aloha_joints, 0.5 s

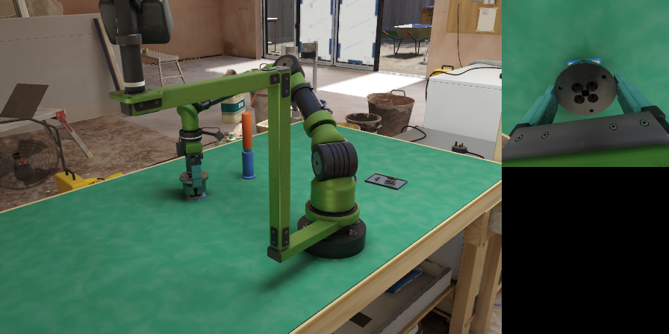R joints 28 54 59 88 -71 78 -45, 475 78 61, 0 1 -100, -90 43 0, 90. Camera -605 806 596, 69 -62 -37, -68 -74 -3
[0.491, 0.949, 1.037, 1.539, -1.246, 1.363, -0.792, 0.95]

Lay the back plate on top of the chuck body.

[0.474, 0.959, 1.026, 1.513, -1.248, 1.374, -0.803, 0.85]
